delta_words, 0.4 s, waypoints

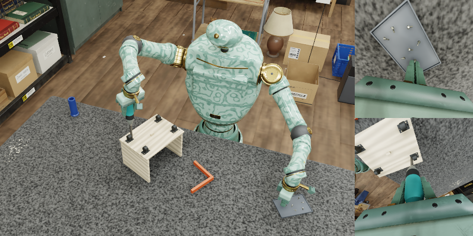R -193 997 1167, -17 97 19, -76 -1 -64, 37. L 489 1309 923, 0 100 0, -54 0 -84, 2. Base. Camera 2087, 1 66 75, 100 -2 0

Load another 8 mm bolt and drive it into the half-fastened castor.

R down 6 near 1 tipaway 0 close 37 L left 33 up 34 away 19 tipaway 5 ccw 16 tipleft 5 close 1 B500500500
